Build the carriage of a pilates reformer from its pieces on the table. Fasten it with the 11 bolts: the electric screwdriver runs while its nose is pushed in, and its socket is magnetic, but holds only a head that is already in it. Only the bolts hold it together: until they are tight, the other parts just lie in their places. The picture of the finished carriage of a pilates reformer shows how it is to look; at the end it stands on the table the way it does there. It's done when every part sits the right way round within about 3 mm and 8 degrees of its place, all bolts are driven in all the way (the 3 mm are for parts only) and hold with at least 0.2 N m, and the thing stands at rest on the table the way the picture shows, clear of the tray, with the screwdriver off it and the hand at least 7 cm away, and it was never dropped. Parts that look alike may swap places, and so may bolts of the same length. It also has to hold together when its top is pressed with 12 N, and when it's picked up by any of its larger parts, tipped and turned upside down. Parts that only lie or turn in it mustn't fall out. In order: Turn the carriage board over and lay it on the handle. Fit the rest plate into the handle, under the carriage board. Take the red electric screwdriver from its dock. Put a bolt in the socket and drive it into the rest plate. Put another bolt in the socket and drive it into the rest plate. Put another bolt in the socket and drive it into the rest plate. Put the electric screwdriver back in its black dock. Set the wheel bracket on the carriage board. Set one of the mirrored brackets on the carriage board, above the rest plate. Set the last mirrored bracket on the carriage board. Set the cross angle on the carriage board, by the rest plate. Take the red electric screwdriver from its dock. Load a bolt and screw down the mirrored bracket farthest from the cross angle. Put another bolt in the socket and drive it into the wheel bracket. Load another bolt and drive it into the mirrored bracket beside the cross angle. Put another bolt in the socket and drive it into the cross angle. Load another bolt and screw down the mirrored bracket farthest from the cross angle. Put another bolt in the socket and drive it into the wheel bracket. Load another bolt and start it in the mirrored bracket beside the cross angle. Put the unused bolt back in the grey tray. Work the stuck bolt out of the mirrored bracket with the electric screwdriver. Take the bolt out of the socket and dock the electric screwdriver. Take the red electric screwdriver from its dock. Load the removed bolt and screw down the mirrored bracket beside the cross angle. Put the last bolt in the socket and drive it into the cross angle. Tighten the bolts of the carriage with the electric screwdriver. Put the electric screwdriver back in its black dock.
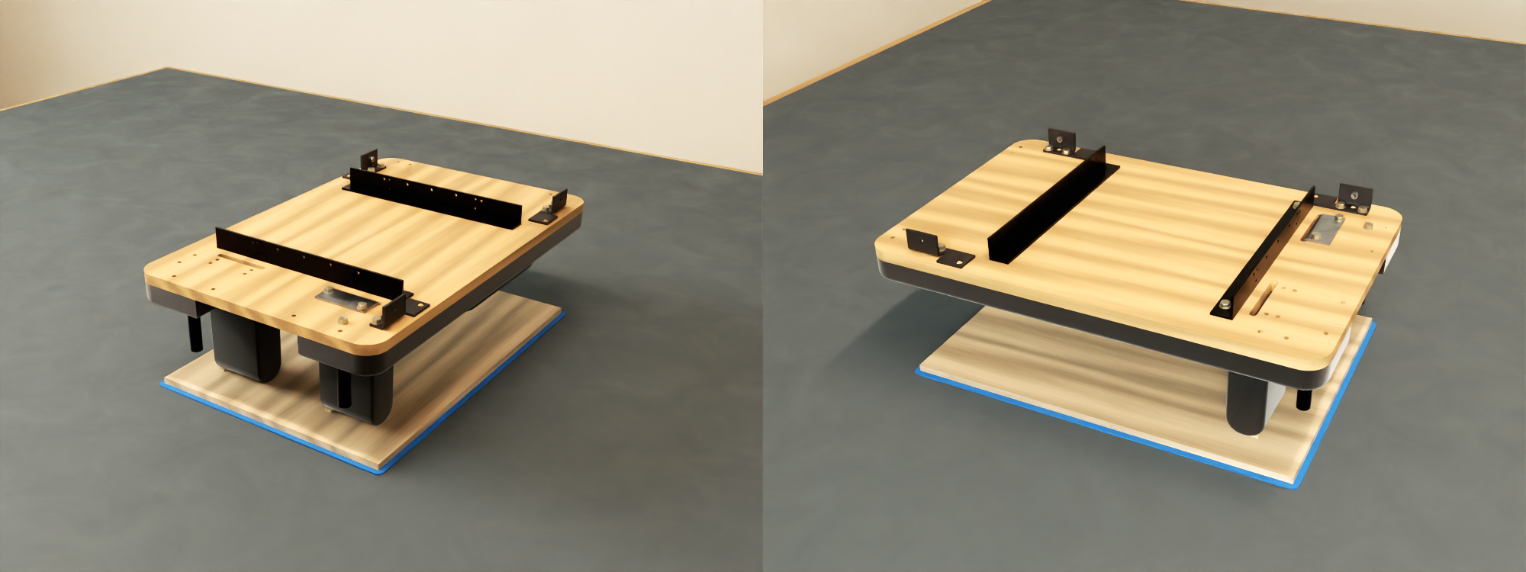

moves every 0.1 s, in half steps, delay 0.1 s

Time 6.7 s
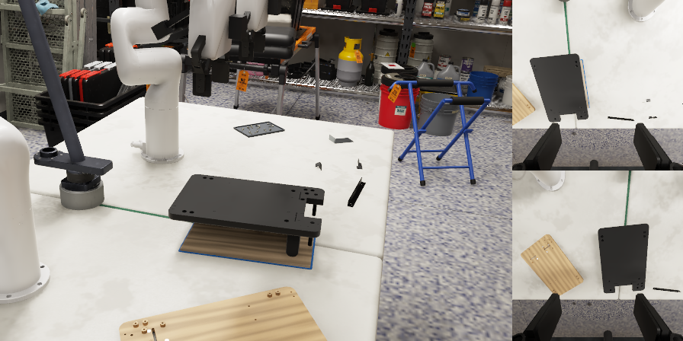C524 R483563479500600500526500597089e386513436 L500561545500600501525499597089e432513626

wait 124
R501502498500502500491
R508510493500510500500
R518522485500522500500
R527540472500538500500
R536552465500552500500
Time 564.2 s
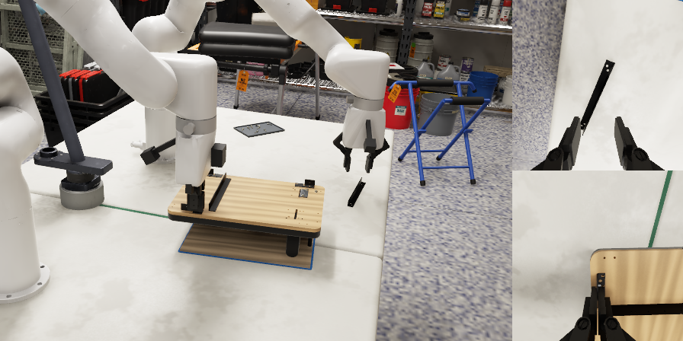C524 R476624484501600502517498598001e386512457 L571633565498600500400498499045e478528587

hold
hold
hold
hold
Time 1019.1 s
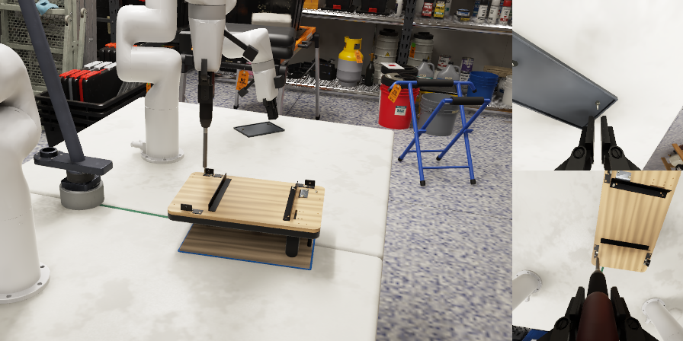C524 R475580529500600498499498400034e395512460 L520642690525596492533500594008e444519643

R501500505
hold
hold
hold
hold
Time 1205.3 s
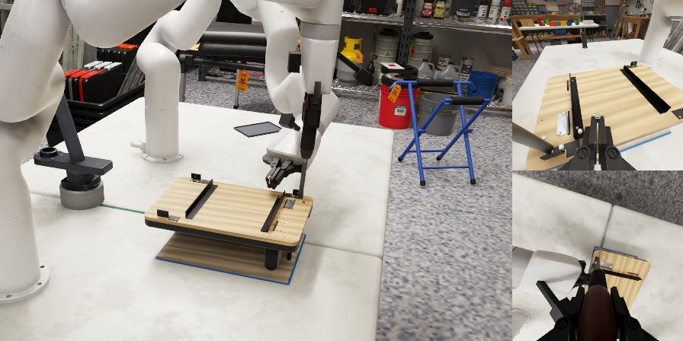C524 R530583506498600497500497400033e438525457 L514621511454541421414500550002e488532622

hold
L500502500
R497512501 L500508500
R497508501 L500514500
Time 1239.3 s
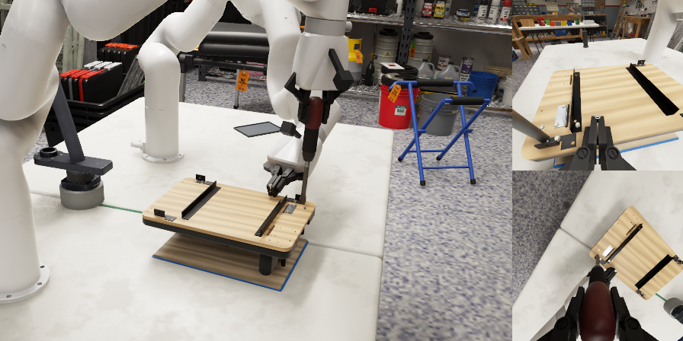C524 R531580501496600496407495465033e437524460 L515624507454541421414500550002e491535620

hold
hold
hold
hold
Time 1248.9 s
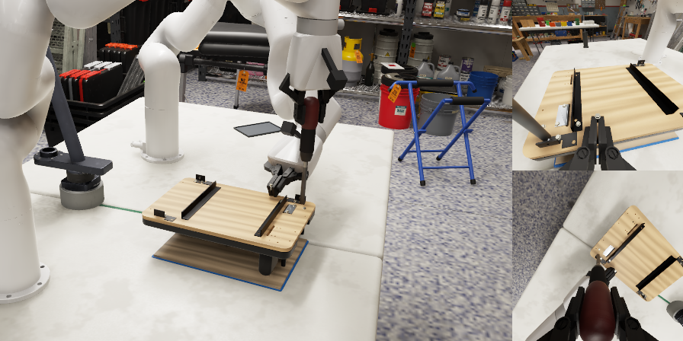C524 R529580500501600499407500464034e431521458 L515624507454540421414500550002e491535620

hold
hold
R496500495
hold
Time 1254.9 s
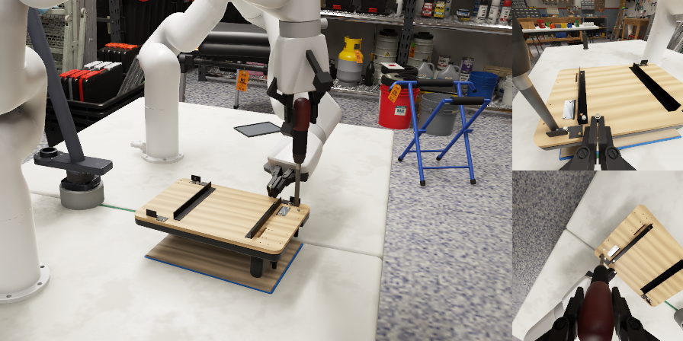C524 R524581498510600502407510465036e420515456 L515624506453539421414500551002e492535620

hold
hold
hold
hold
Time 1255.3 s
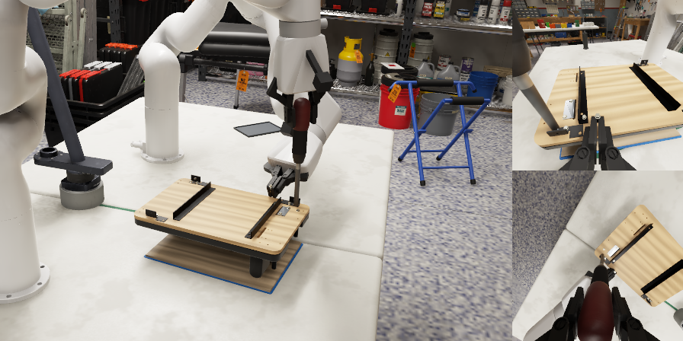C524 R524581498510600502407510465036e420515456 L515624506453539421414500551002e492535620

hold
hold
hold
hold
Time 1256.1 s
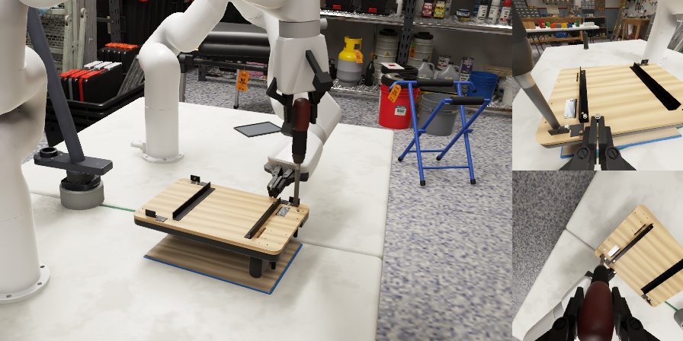C524 R524581498510600502407510465037e419515456 L515624506454539421414500551002e492535620

hold
hold
hold
hold
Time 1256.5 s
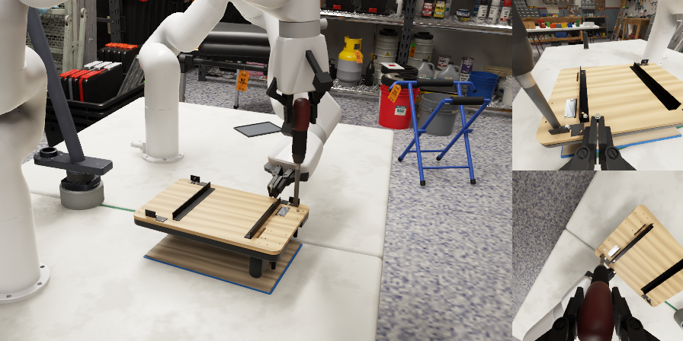C524 R524581498510600502407510464037e419515456 L515624506454539421414500551002e492535620

hold
hold
hold
hold
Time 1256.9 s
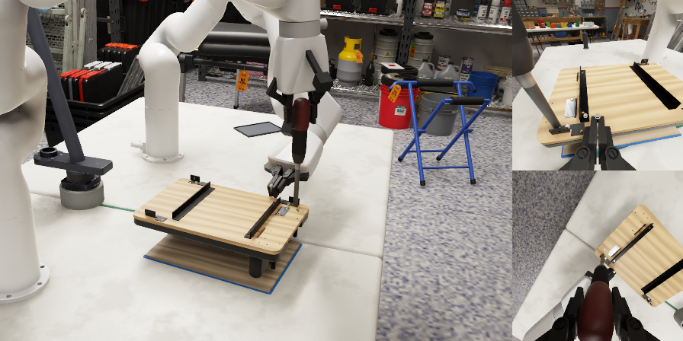C524 R524581498510600502407510465037e419515456 L515624506454539421414501551002e492535620

R493500501
L495520504
hold
hold
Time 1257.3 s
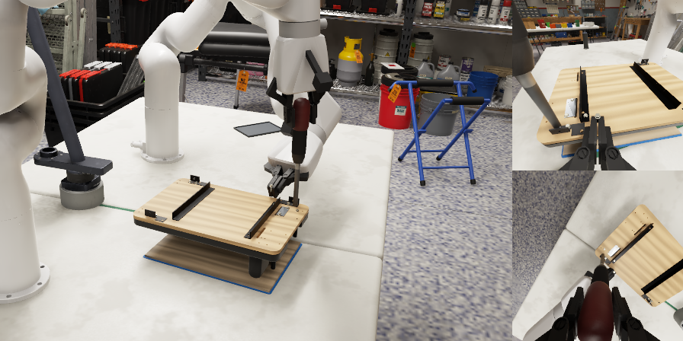C524 R524581498510600502407510464037e419515456 L515624506454539421414501551002e492535620

hold
hold
hold
hold
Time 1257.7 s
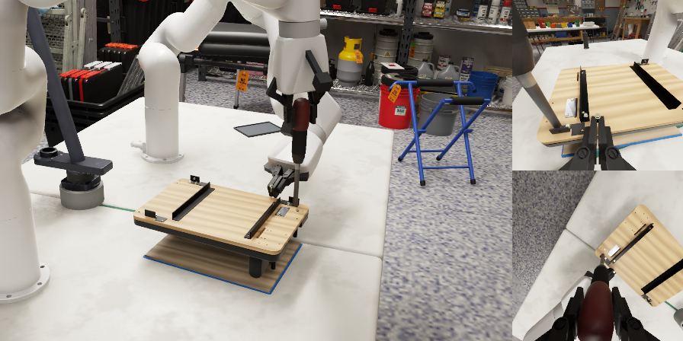C524 R524581498510599502407510464037e419515456 L515624506454540420414501550002e492535620

hold
hold
hold
hold
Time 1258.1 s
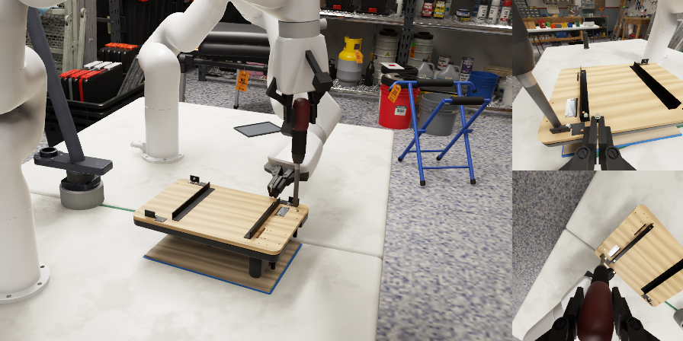C524 R524581498510600502407510464037e419515456 L515624506454540421414501550002e492535620

hold
hold
hold
hold
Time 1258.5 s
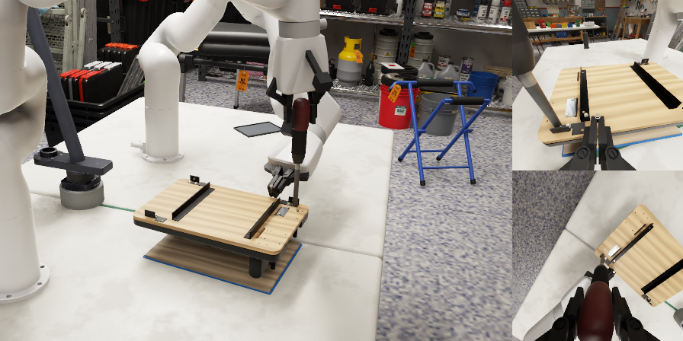C524 R524581498510600502407510464037e419515456 L515624506454540420414501550002e492535620

hold
hold
hold
hold
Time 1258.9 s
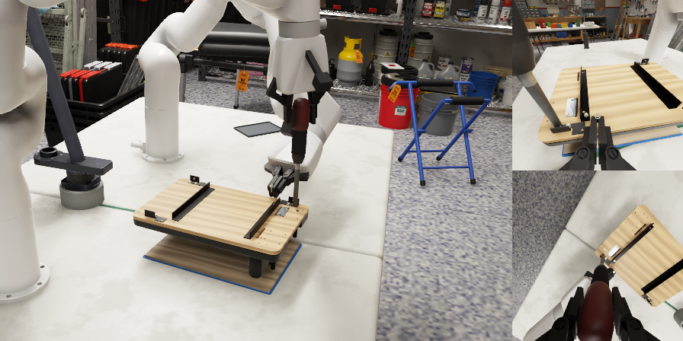C524 R524581498510600502407510464037e419515456 L515624506454540420414501550002e492535620

hold
hold
hold
hold
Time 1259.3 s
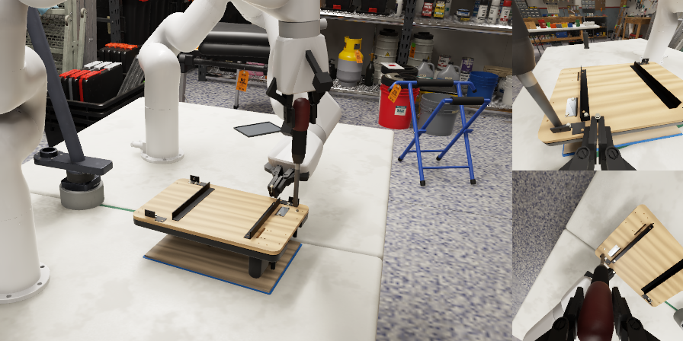C524 R524581498510600502407510464037e419515456 L515624506454540420414501550002e492535620

R495500501502500497500
R497498501501500498500
R499498502501500503500 L494518503
R500498500501502503500
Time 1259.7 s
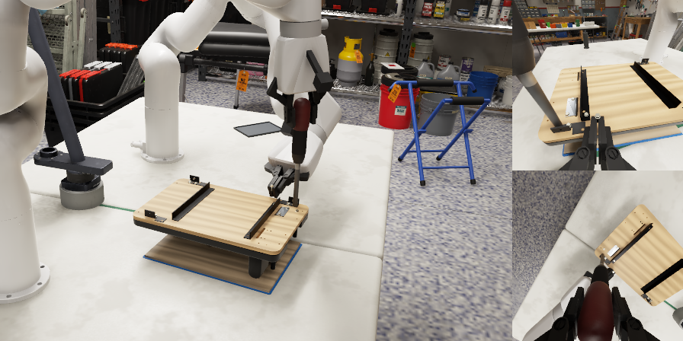C524 R524581498507600501407506465036e421516457 L515624506454540421414501550002e492535620

R503496499499502502500
R503496499500502504500 L494516503
R503496499500502504500
R505496499500502504500 L494514503
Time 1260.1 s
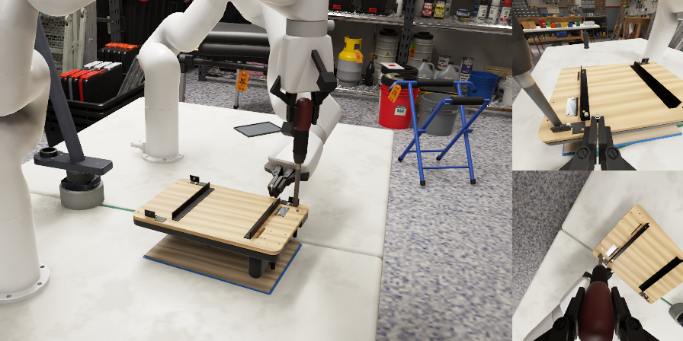C524 R525581498503600500406503466035e425518457 L515624506454540420414501550002e492535620

R505496499497500505500
R506496497499502506500
R507496495499502506500 L494512503
R507496495497502505500e522510494 L494510503
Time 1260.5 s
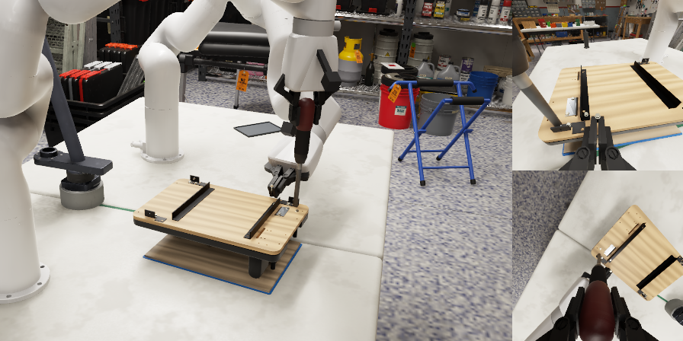C524 R526580498498600498406497467034e430520458 L515625507454540421413501550002e492535620

R505498496 L496502500
R505496496499502502500 L495490497
L493484501
L491478504
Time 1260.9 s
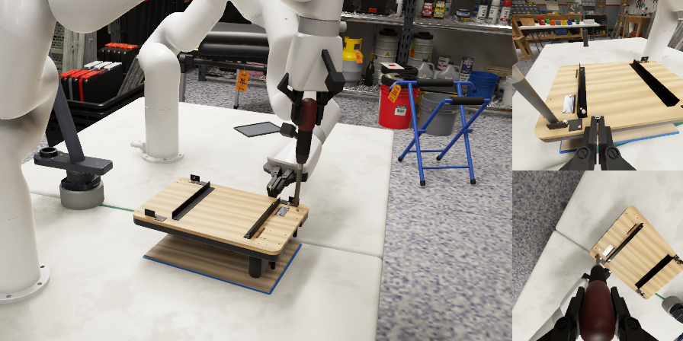C524 R527580498495600498405495468034e433521457 L514624507454541421414500550002e491534620

L491474511
L487472515e468470505
R501498498 L477466517
R501498498499500497500 L469464514501500498500
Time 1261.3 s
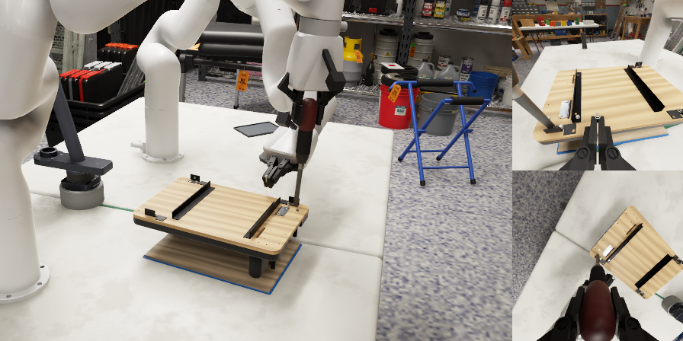C524 R527580498495600497406495468034e433522457 L510617510454541421414500550002e484528621

L460466514504498498500
L448468507505498499500e426452485
L437474506506496497500
L437478501507496495500
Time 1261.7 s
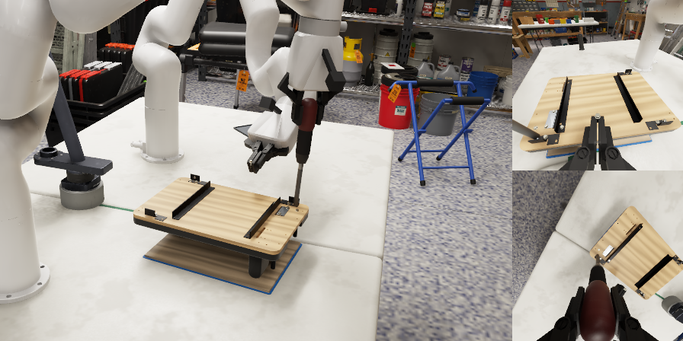C524 R527580498495600497406495468034e433522457 L501611512457545422412500548002e468518618

L441484499506496497500e396462452
L454490497505496499500
L454494497507498499500
L453492485506498497500
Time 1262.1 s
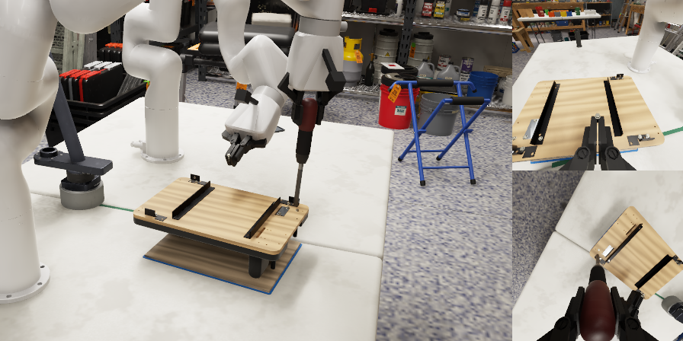C524 R527580498495600497406495468034e433522457 L490609511460550423411499546002e453513614

L452488471507496495500
L454494451507496495500
L466500439507494495500
L467506428509496496500
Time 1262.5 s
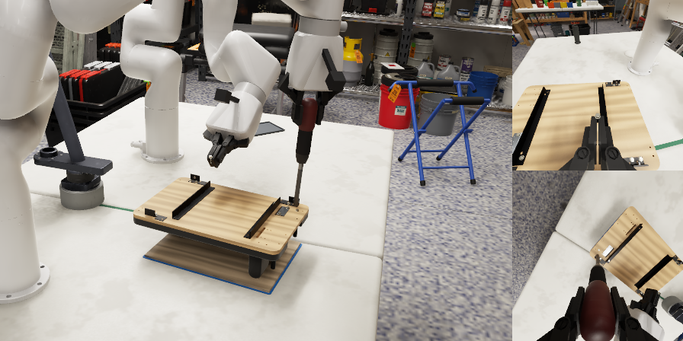C524 R527580498495600497406495468034e433522457 L481608502464556425410499543002e452513614

L474512428509496496500
L479514428507496495500
L479516433506494497500
L481518441505496496500
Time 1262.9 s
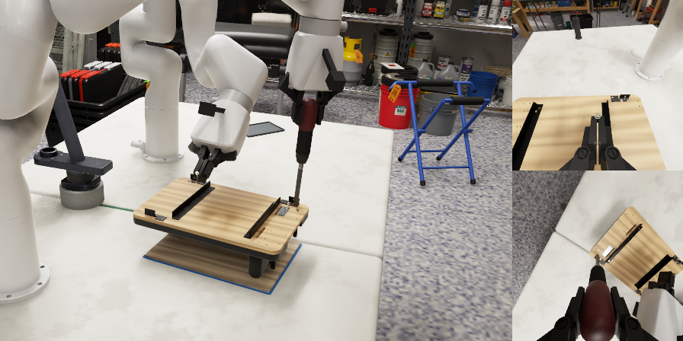C524 R527580498495600497406495468034e433522457 L476611487468561428408499540002e441513595

L486524453504496498500
L494530471
L495534485501498498500
L499532495
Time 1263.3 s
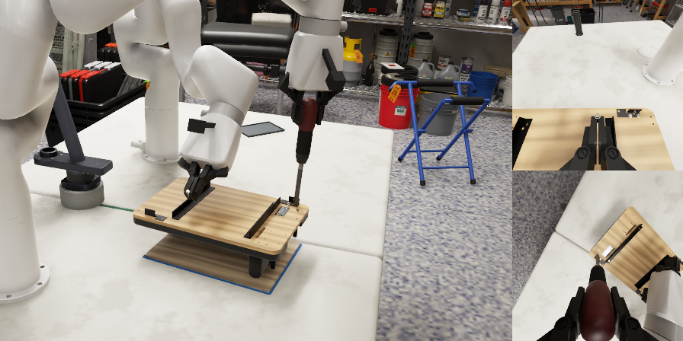C524 R527580497495600497406495468034e433522457 L474618480470564429408499538002e435517583

L499526497
L500522500500500500500
L499516502
hold
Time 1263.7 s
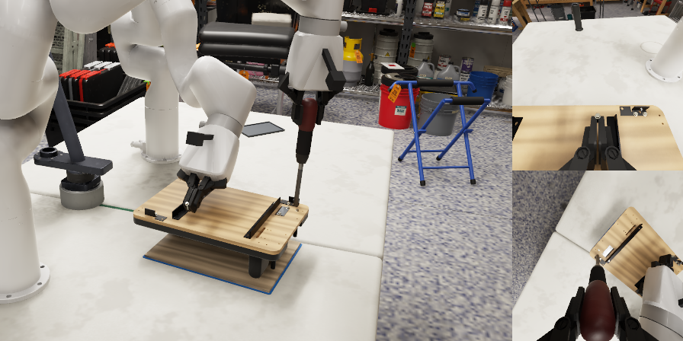C524 R527580497495600497406495468034e433522457 L474622480470564429408499538002e433519579

hold
hold
L500500500
hold
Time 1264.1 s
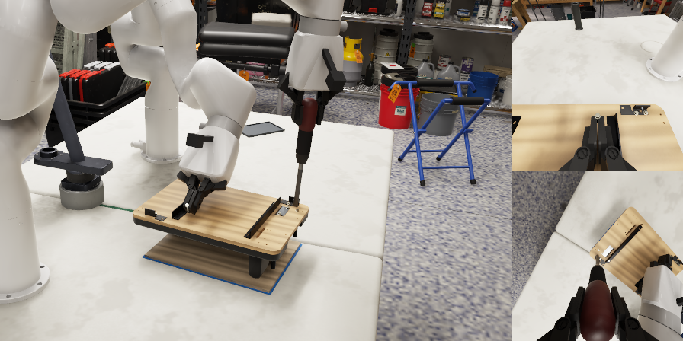C524 R527580497495600496406495468034e433522457 L474622480470564429408499538002e433519579

hold
hold
hold
hold
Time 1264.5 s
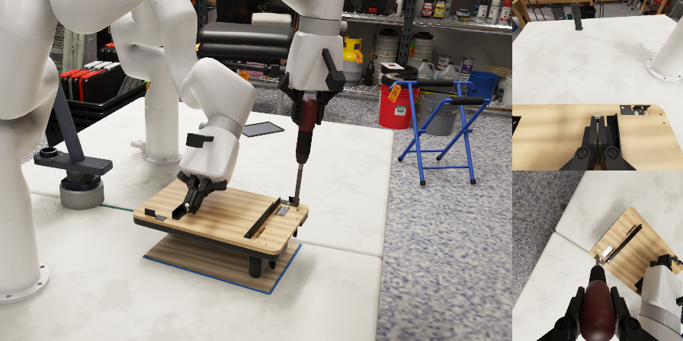C524 R527580497495600496406495468034e433522457 L474622480470564429408499538002e433519579

hold
hold
hold
hold
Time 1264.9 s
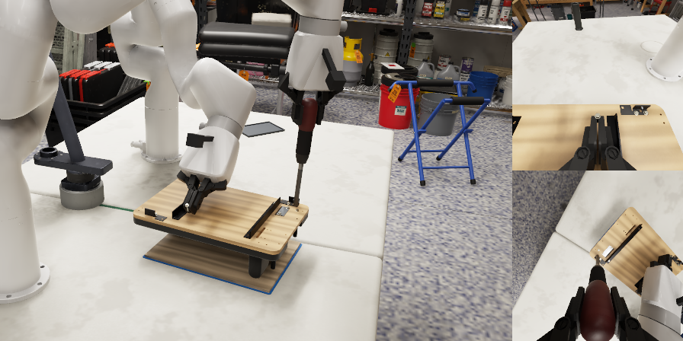C524 R527580498496600496406495468034e433522457 L474622480470564429408499538002e433519579

hold
hold
hold
hold
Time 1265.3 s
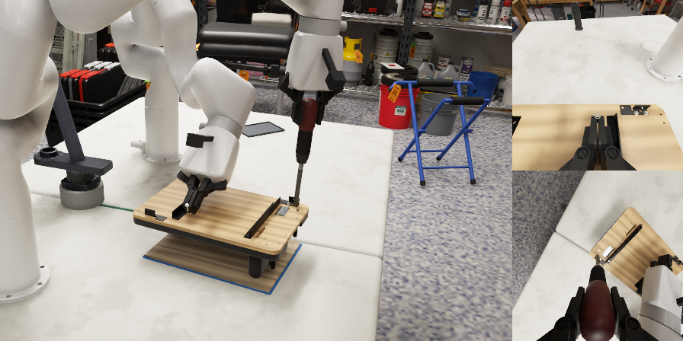C524 R527580497496600496406495468034e433522457 L474622480470564429408499538002e433519579

hold
hold
hold
hold
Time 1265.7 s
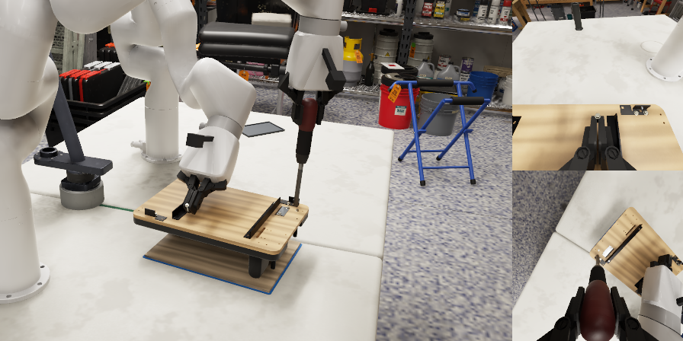C524 R527580498496600496406495468034e433522457 L474622480470564429408499538002e433519579

hold
hold
hold
hold
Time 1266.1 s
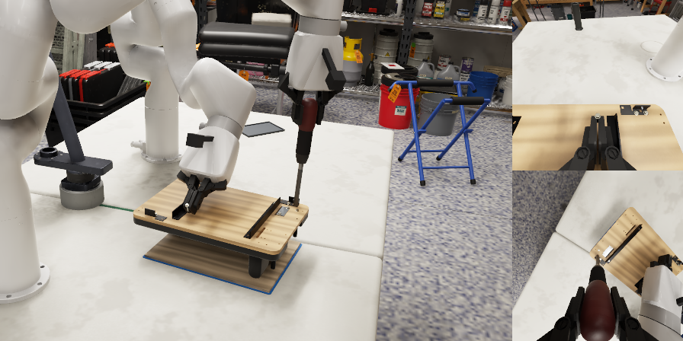C524 R527580497496600496406495468034e433522457 L474622480470564429408499538002e433519579

hold
hold
hold
hold
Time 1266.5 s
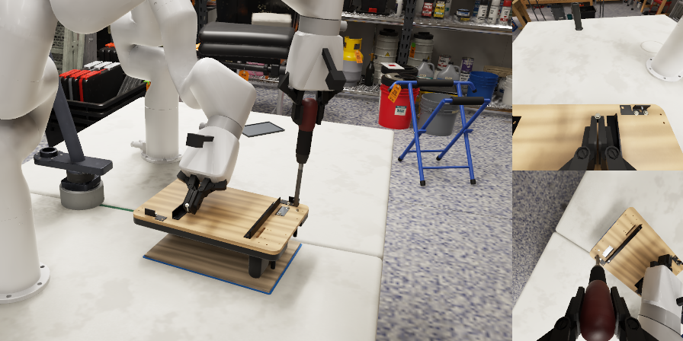C524 R527580497496600496406495468034e433522457 L474622480470564429408499538002e433519579

hold
hold
hold
hold
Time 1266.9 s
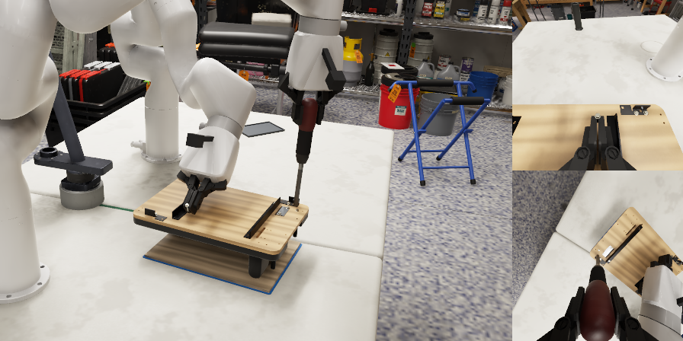C524 R527580498496600496405495468034e433522457 L474622480470564429408499538002e433519579

hold
R500500500
hold
hold
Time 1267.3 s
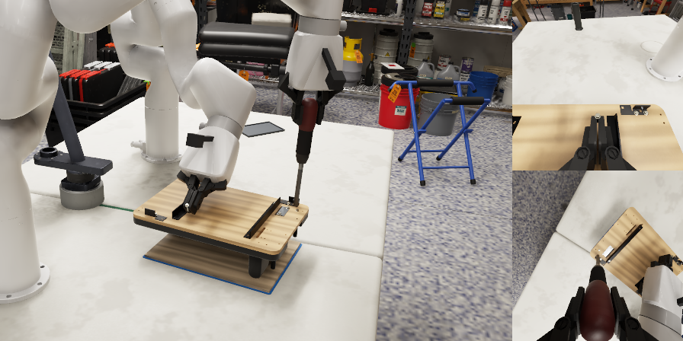C524 R527580498496600497405495468034e432521457 L474622480470564429408499538002e433519579

hold
hold
hold
hold
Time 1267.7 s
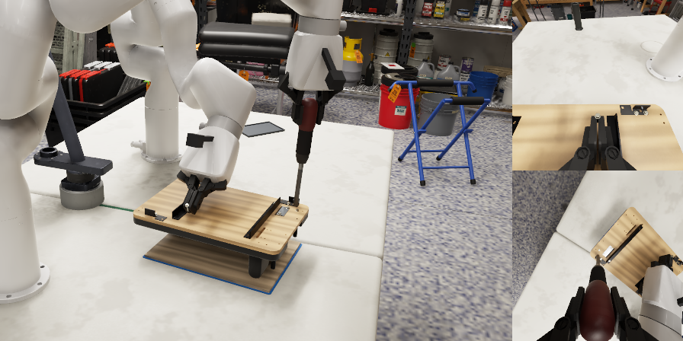C524 R527580498496600496405495468034e433521457 L474622480470564429408499538002e433519579

hold
hold
hold
hold
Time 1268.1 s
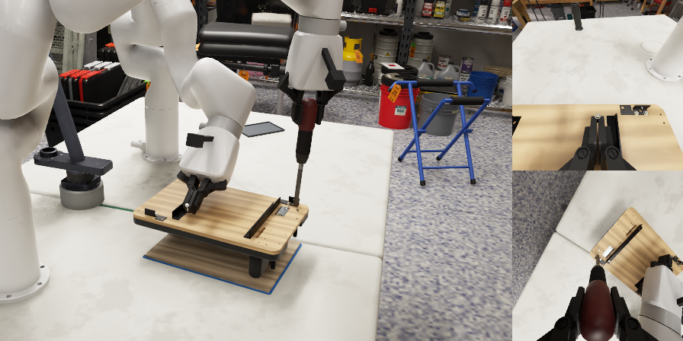C524 R527580498496600496405495468034e433521457 L474622480470564429408499538002e433519579

hold
hold
L500502500
L497504501
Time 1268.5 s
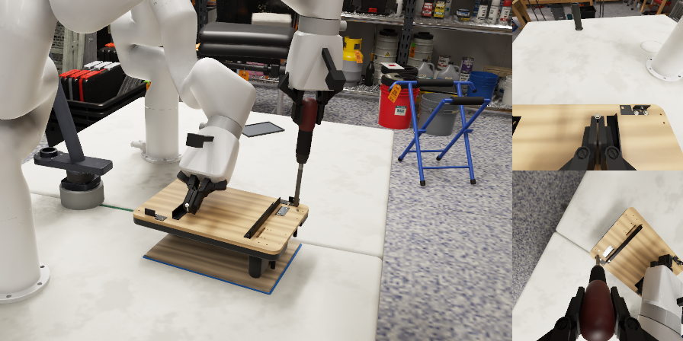C524 R527580497496600496405495468034e433521457 L474623480470564429408499538002e433519579

L497506501
L497506501
L497506501
L497506501
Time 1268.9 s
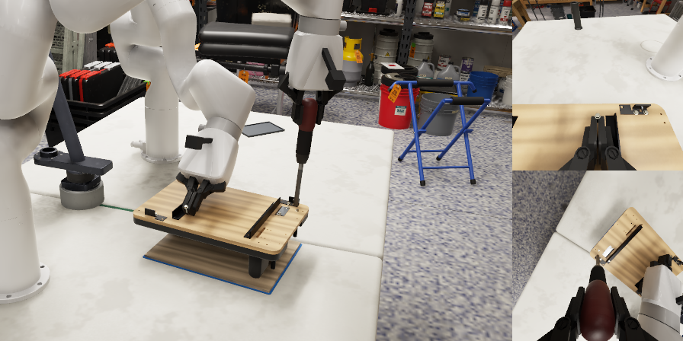C524 R527580498496600496405495468034e432521457 L473623480470564429408499538002e433519578

hold
hold
hold
hold
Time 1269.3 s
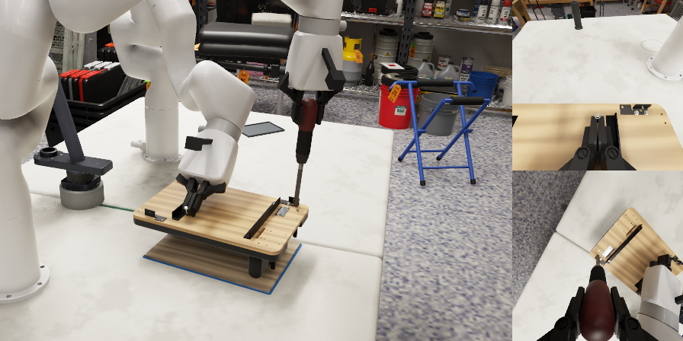C524 R527580497496600496405495468034e432521457 L473624480471564429407500538002e433519578

hold
hold
hold
hold
